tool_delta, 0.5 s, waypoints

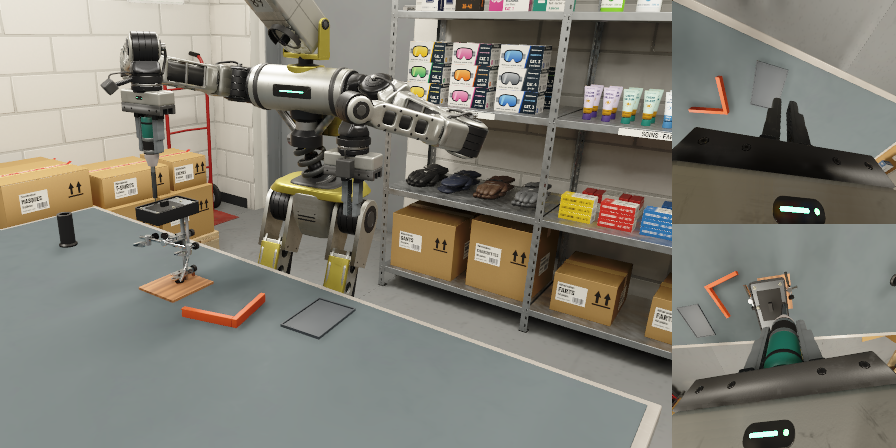R -399 261 1246, -1 100 0, -88 -1 47, 34. L 40 363 1137, 1 100 0, 88 -1 -48, 10. Base. Camera 595, 1 33 94, 100 -2 0

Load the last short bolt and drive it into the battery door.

R500500503500500500466 L500500500500500500501
